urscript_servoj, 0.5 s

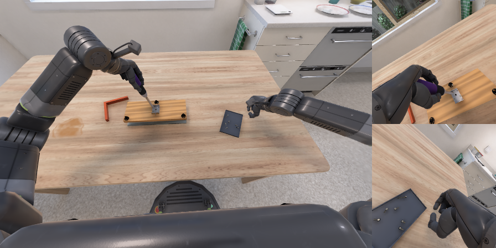R joints 70 75 -83 116 44 -57 62, 469 -346 57, 0 1 -100, 99 -11 0, 1, tips 18 35 107, 18 59 107, 6 43 74, -10 40 66, -22 39 59. L joints 69 41 -48 109 54 -91 56, 528 161 203, -5 -18 -98, -100 -2 5, 22, tips 15 -28 124, 24 -64 124, 6 -67 124, -11 -43 56, -22 -42 51. Torso joints 244. Base. Head -3 53. Camera 107 -6 558, 53 -3 -85, -6 -100 0
servoj([1.2296, 1.3030, -1.4477, 2.0304, 0.7622, -0.9866, 1.0894]) # right
rq_move(252) # right
set_thumb([0.018, 0.035, 0.107]) # right
set_index([0.018, 0.059, 0.107]) # right
set_middle([0.006, 0.043, 0.074]) # right
set_ring([-0.010, 0.040, 0.066]) # right
set_little([-0.022, 0.039, 0.059]) # right
servoj([1.1995, 0.7120, -0.8366, 1.9027, 0.9366, -1.5939, 0.9815]) # left
rq_move(196) # left
set_thumb([0.015, -0.028, 0.124]) # left
set_index([0.024, -0.064, 0.124]) # left
set_middle([0.006, -0.067, 0.124]) # left
set_ring([-0.011, -0.043, 0.056]) # left
set_little([-0.022, -0.042, 0.051]) # left
set_torso([0.244])
set_base([0.000, 0.000, 0.0000])
set_head([-0.0590, 0.9224])

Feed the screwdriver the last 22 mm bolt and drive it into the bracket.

rq_move(253) # right
set_index([0.018, 0.059, 0.108]) # right
set_ring([-0.010, 0.041, 0.065]) # right
servoj([1.0526, 0.8459, -0.6994, 1.8945, 1.0831, -1.3917, 0.9122]) # left
rq_move(236) # left
set_thumb([0.012, -0.049, 0.117]) # left
set_index([0.022, -0.055, 0.121]) # left
set_middle([0.006, -0.057, 0.121]) # left
set_ring([-0.010, -0.042, 0.056]) # left
set_base([0.000, 0.000, -0.0001])
